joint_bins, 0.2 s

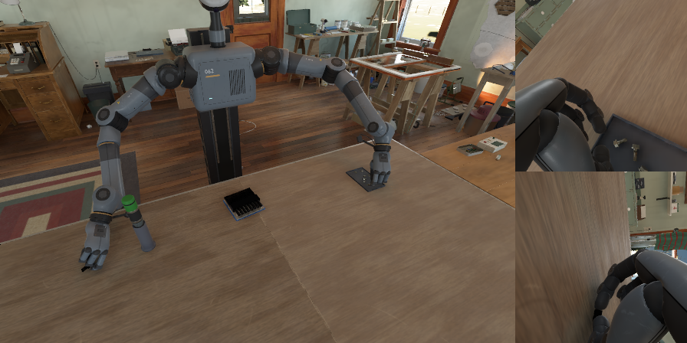R joints -1 63 -27 74 -19 -21 49, 547 -617 7, 22 -65 -73, 97 19 12, 1, tips 18 32 108, 25 55 109, 6 45 64, -14 42 56. L joints 45 76 -69 71 123 -33 -47, 595 481 24, 0 -1 -100, -87 49 0, 5, tips 17 -31 108, 25 -61 109, 6 -44 75, -13 -40 67. Torso joints 646. Base. Camera 1181 -288 722, -74 30 -60, 38 92 -2

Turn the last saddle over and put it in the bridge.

128 128 128 128 128 128 128 1 128 128 128 128 128 128 128 128 128 128 128 128 128 128 128 128 128 128 128 12 128 128 128 128 128 128 128 128 128 128 128 128 128 128 128 128
